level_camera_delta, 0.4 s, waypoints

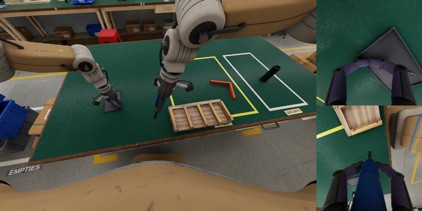R 6 364 240, -19 98 -3, -17 -6 -98, 24, tips 0 -20 146, 0 21 147. L -235 525 329, 12 99 -6, -88 13 46, 0, tips 0 7 128, 0 -7 129. Base. Head 0 57. Camera 526, 0 84 54, 100 0 0

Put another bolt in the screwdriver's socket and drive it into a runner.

R500499500500500500485t500527487i500461478 L500502499500500500500t500499500i500504498
